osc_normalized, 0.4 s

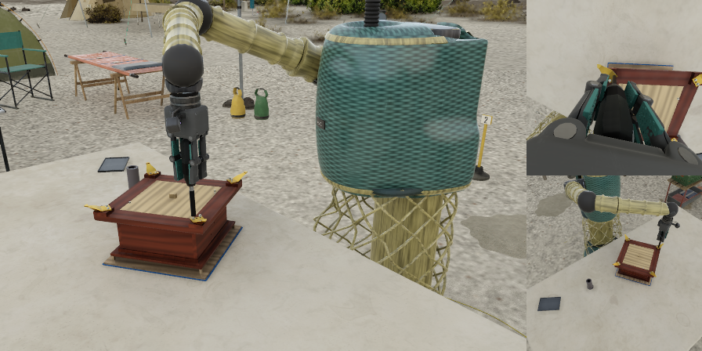R 650 315 272, 0 1 -100, 68 -73 0, 29. Base. Camera 788 1321 661, -27 -89 -37, -96 30 -1

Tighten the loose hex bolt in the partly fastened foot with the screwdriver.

[-0.072, -0.017, 0.007, 0.000, 0.000, 0.000, 1.00, 0.000, 0.000, 0.000]
